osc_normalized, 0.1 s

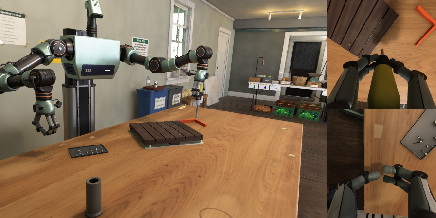R 410 -441 837, 0 0 -100, 94 34 0, 4, tips 0 -11 129, 12 10 131, -12 10 131. L 689 254 977, -3 -4 -100, -14 99 -4, 23, tips 0 25 145, 12 -14 146, -12 -17 146. Base. Camera 1365 -814 1168, -64 74 -21, 75 66 5

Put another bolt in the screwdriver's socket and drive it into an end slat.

[0.000, 0.000, 0.000, 0.000, 0.000, 0.000, 0.93, 0.000, 0.000, 0.000, 0.000, 0.000, 0.000, 0.000, 0.000, 0.000, 0.000, 0.000, 0.000, 0.000, 0.000, 0.000, 0.87, 0.000, 0.000, 0.000, 0.000, 0.000, 0.000, 0.000, 0.000, 0.000, -0.046, -0.011, -0.090]
